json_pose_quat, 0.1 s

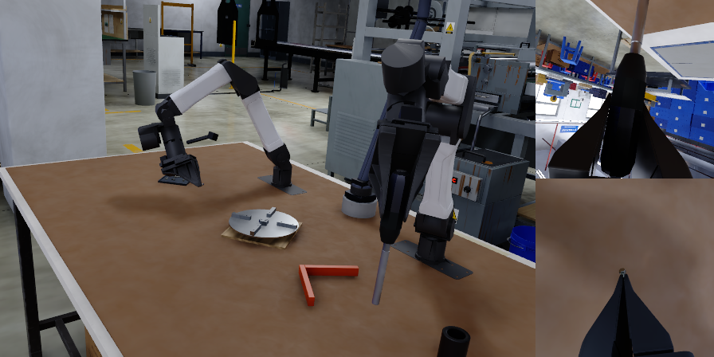R 380 -288 57, 1 60 -80, 72 55 42, 1. L 511 521 288, 61 56 -56, -70 72 -5, 29. Camera 1032 922 531, -57 -76 -31, -81 58 6
{"right": {"position": [0.380, -0.288, 0.057], "rotation": [0.119, -0.372, -0.873, -0.291], "gripper": 0.001}, "left": {"position": [0.511, 0.521, 0.288], "rotation": [0.441, -0.343, 0.814, 0.156], "gripper": 0.029}}

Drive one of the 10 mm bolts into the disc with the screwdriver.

{"right": {"position": [0.386, -0.247, 0.065], "rotation": [0.184, -0.418, -0.823, -0.337], "gripper": 0.000}, "left": {"position": [0.528, 0.483, 0.291], "rotation": [0.461, -0.297, 0.826, 0.129], "gripper": 0.019}}
